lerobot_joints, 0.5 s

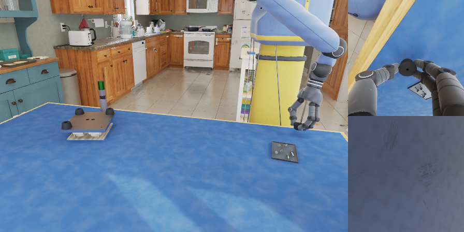R joints 86 4 -125 103 -71 -19 153, 613 25 54, 17 -21 -96, 79 62 0, 32, tips 0 -26 175, 15 28 177, -15 27 178. Torso joints 855. Base. Camera 1780 -255 522, -89 -25 -38, -27 96 0
{"j1.pos": 86.1, "j2.pos": 3.6, "j3.pos": -125.3, "j4.pos": 102.9, "j5.pos": -70.5, "j6.pos": -19.5, "j7.pos": 152.9, "grip.pos": 21, "thumb_x.pos": 0.0, "thumb_y.pos": -26.3, "thumb_z.pos": 175.2, "index_x.pos": 15.2, "index_y.pos": 28.2, "index_z.pos": 177.3, "middle_x.pos": -15.2, "middle_y.pos": 27.5, "middle_z.pos": 177.7, "t1.pos": 855.0, "forward.pos": 0.0, "left.pos": 0.0, "turn_left.pos": 0.0}

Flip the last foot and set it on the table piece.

{"j1.pos": 87.3, "j2.pos": 3.9, "j3.pos": -124.3, "j4.pos": 104.2, "j5.pos": -71.8, "j6.pos": -18.5, "j7.pos": 153.8, "grip.pos": 11, "thumb_x.pos": 0.0, "thumb_y.pos": 2.6, "thumb_z.pos": 163.3, "index_x.pos": 15.2, "index_y.pos": 6.2, "index_z.pos": 170.3, "middle_x.pos": -15.2, "middle_y.pos": 1.4, "middle_z.pos": 167.7, "t1.pos": 854.9, "forward.pos": 0.0, "left.pos": 0.0, "turn_left.pos": 0.0}
